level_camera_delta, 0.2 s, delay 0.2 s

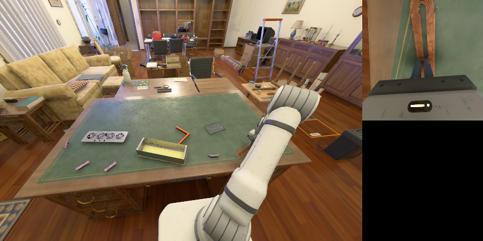R 491 691 503, 1 100 1, -53 -1 85, 7. Base. Camera 709, 0 66 75, 100 0 0

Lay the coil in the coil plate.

R474475512500504500493
